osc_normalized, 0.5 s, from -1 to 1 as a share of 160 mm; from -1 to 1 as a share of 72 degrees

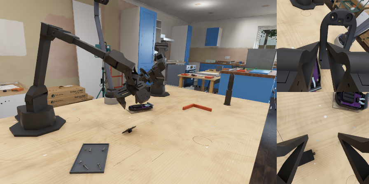R 335 -160 102, -28 36 -89, 26 92 29, 66. L 196 7 161, -53 -60 -59, -82 54 19, 16. Camera 836 -689 337, -64 74 -23, 75 66 4

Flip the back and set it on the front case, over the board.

[0.444, -0.356, -0.095, -0.240, -0.220, 0.120, -0.98, -0.084, 0.142, -0.304, 0.405, -0.215, -0.023, 0.67]
